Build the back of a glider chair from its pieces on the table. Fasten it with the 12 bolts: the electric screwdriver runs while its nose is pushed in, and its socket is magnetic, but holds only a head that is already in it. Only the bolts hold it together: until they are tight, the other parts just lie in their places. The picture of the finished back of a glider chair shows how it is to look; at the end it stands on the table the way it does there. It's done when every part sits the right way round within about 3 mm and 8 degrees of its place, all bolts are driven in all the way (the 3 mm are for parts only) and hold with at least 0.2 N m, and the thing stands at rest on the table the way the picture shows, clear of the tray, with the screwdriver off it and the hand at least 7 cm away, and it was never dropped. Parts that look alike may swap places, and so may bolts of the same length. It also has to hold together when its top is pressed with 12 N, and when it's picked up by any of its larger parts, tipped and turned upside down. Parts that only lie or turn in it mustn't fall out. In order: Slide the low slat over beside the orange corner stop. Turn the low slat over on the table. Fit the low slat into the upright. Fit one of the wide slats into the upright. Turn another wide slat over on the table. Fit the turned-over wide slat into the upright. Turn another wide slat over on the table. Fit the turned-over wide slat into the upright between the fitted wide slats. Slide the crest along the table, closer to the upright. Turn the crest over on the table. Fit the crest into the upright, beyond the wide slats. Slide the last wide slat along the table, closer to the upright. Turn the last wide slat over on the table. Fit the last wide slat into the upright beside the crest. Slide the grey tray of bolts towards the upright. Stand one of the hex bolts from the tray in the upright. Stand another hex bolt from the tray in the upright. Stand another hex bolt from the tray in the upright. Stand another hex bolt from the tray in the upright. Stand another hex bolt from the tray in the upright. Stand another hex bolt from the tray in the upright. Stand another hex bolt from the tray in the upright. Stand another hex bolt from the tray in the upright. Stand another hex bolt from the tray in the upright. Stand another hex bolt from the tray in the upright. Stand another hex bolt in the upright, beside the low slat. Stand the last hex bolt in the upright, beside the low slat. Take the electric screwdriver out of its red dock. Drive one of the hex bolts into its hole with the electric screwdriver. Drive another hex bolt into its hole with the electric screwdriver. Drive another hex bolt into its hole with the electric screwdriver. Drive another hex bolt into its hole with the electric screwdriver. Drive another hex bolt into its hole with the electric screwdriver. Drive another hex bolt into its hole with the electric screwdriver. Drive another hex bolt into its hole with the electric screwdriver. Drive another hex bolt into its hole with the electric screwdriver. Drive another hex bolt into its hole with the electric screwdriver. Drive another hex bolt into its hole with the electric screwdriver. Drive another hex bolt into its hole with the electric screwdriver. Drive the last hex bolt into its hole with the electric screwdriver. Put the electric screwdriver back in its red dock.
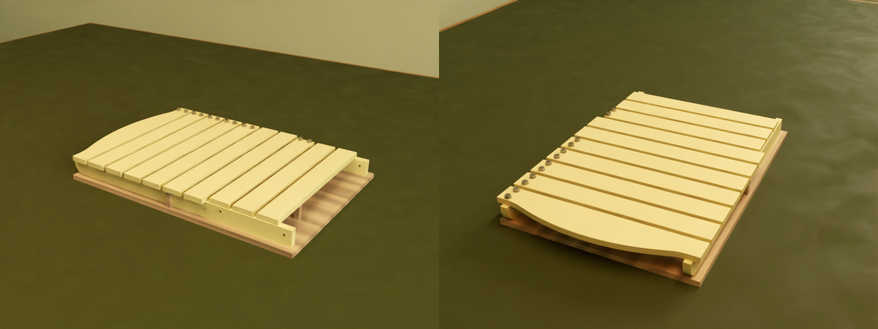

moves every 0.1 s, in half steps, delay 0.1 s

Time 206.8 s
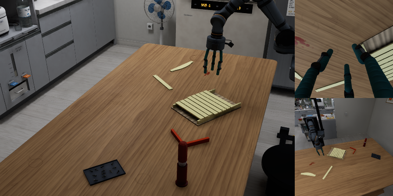C530 R588711704493600495570501429066e637599697

R462496581496534510500
R460500583497534511500
R459502584497534511500
R459500584497534511500
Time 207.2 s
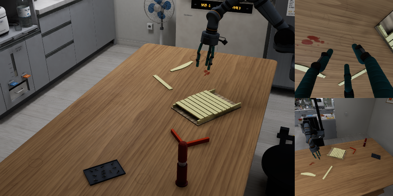C530 R580711722485599494549503413066e635603708

R459500584500534511500
R459500584500534511500
R458500586500536511500
R459500587501536510500
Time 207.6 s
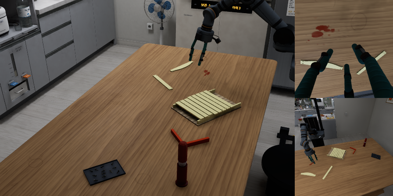C530 R571711740477597498525504403066e633609718

R460498586503534511500
R460496586503534511500
R460496583503534511500
R462500579504530510500
